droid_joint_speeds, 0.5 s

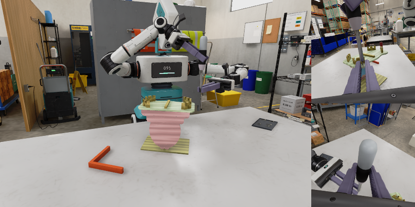R joints 100 25 -57 98 -103 77 30, 538 31 367, 58 58 -57, 70 -71 -1, 32. L joints 86 58 -90 107 -9 20 -85, 527 36 224, 34 -94 -8, -94 -34 0, 11. Torso joints 209. Base. Camera 1328 -427 409, -92 27 -27, 29 96 0

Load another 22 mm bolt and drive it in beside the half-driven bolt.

[0.00, 0.01, 0.01, -0.01, 0.01, 0.00, -0.02, 1.00, -0.16, 0.02, 0.19, 0.00, -0.25, 0.04, 0.21, 0.92, -0.001, 0.000, 0.000, 0.000]
